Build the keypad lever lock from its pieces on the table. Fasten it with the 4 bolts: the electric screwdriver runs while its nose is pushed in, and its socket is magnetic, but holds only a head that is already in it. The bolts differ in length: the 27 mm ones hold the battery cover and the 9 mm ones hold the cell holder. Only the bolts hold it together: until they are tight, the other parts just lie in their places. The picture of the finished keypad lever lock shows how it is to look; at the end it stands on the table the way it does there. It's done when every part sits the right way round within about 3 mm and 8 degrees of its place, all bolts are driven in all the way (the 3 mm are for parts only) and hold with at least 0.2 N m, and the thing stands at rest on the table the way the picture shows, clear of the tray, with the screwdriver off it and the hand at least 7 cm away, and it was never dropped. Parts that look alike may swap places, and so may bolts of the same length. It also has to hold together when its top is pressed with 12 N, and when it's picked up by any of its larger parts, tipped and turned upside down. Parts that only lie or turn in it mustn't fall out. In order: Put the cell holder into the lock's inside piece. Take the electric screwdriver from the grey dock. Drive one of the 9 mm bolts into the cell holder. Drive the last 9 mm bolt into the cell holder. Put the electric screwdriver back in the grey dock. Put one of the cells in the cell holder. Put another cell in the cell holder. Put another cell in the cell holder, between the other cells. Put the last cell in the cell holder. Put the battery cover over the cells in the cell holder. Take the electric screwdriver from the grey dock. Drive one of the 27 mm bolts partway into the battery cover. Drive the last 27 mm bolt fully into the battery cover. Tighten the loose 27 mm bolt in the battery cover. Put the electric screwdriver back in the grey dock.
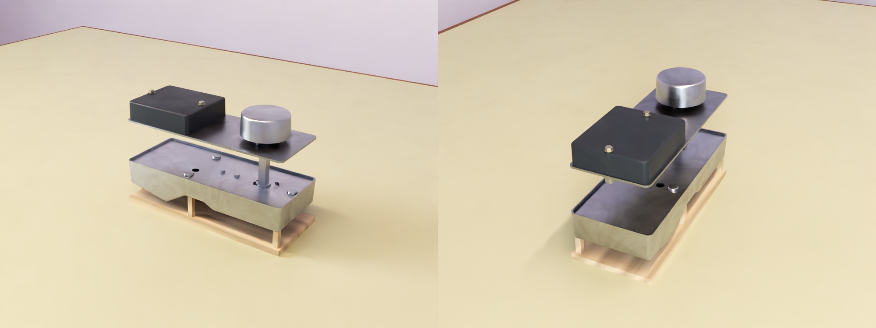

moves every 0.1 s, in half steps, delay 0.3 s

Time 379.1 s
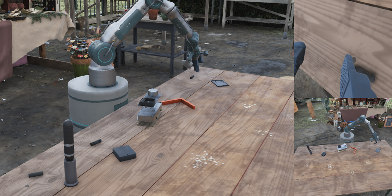C520 R583662831522587545461550422061e504543770

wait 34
R496498499497500503500
R493500496489500505500
R488504493480498509500
R483508490472498513500
R482510488467500517500
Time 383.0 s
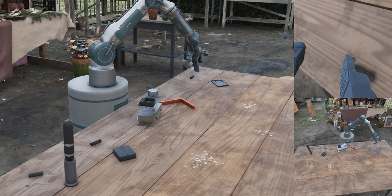C520 R582663830520588542460547421061e504543771

R484510486463500517500
R485510486463500516500
R483508489463498515500
R485510489469498514500
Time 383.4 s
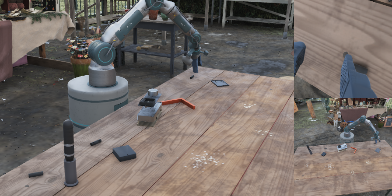C520 R579665828510597522457524413061e505547776

R488512492480500509500
R492512492489500505500
hold
hold
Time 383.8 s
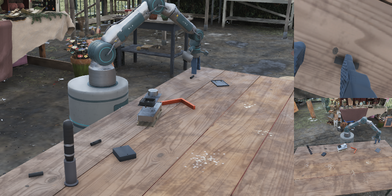C520 R577668826501600502457502410061e507553782

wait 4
R498498501
R499502503
R499504503
R498504501499502498500
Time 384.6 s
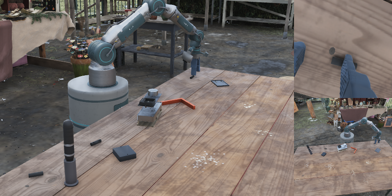C520 R577669826500600500457499410061e507554783

R497502499
R497502499500500500500
R496502497
R496502497
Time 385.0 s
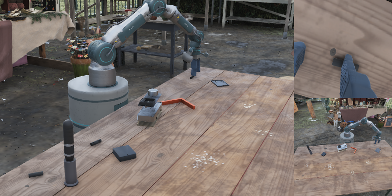C520 R577670826500600499456499410061e508555783

R497496499
hold
hold
R497498499
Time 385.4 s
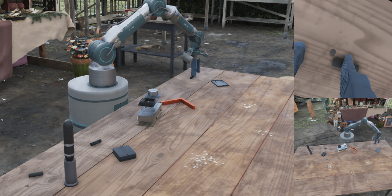C520 R577670826500600500457499410061e508555783

hold
hold
hold
hold
hold
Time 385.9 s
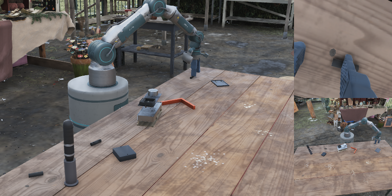C520 R577670826500600499457499410061e508555783

R497498499
hold
R496500497
hold
R493500499
R490500503
R487500504
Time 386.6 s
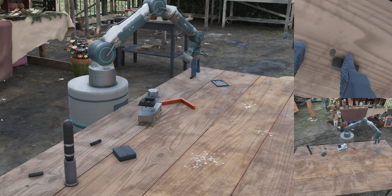C520 R577670826500600500457500410061e508555783

R487500504
R487500504
R487500504
R487500504
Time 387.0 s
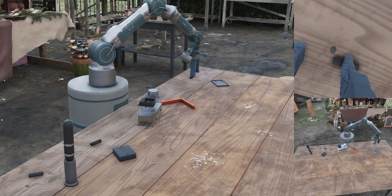C520 R575670827500600499457499410061e507554784

R488500503
R488498503
R488498503
R487500504
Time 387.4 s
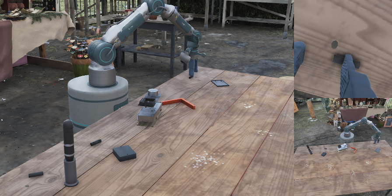C520 R573670828500600499457499410061e506553784

R487498504
R487498504
R487498504
R487500504
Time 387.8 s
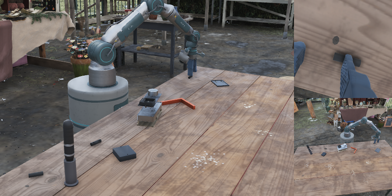C520 R571670829500600499457499410061e505553785

R488500503
R492498502
hold
hold
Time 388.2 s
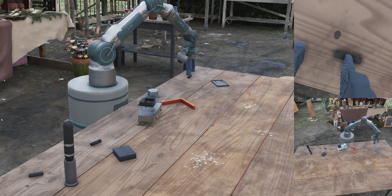C520 R569670830500600499457499410061e504552785

hold
hold
hold
hold
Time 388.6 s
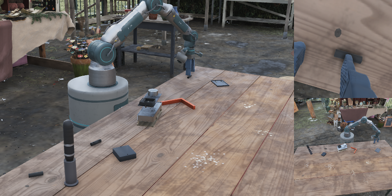C520 R568670830500600499457499410061e503552785

hold
hold
hold
hold
hold
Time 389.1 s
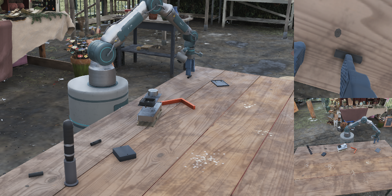C520 R568670830500600499457499410061e503552785

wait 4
R497492499
R496478497
R497468499500506500500
R496468500500516500500
R496476502498526501500
R497482504497534504500
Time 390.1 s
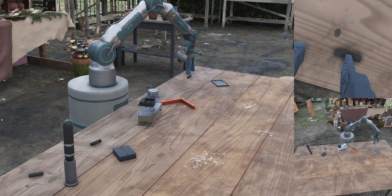C520 R568667830500600499456499410061e502550784

R500486504498538504500
R499486506497540502500
R498486504497540503500
R497486503497540503500
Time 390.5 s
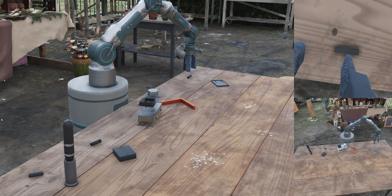C520 R568664831498600498437497422061e502550785

R499490501496540502500
R498490503496538502500
R497490505496538502500
R496492503496540503500
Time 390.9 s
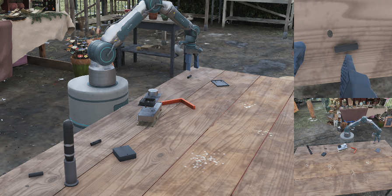C520 R568661831495600496416494446061e503551785

R497494503495540502500
R497496503493538502500
R496494505493538502500
R497494505493538503500
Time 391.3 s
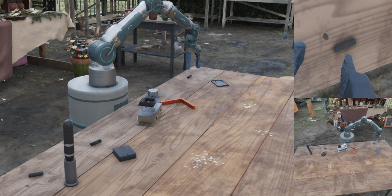C520 R568661832493600495405491469061e503552786

R497494504494540501500
R496496504494540502500
R496496504494538502500
R496496504492538501500
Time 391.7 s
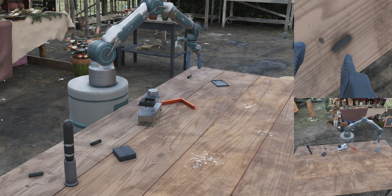C520 R568660833489599492401489496061e505555788

R498498502492538501500
R498498502492538500500
R499498502492540500500
R498496505491540499500
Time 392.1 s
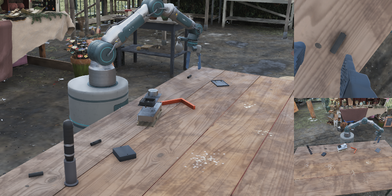C520 R568660834486599490404489524061e506557789

R495496504489538500500
R495498503491538500500
R497498502490538499500
R498498501490538500500
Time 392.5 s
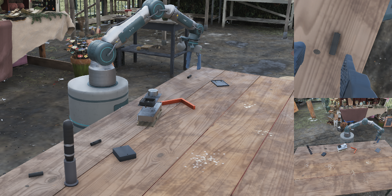C520 R568660835483598488414491551061e507560790

R497498503489538499500
R496500504489538500500
R496498504490538499500
R496498502488538498500
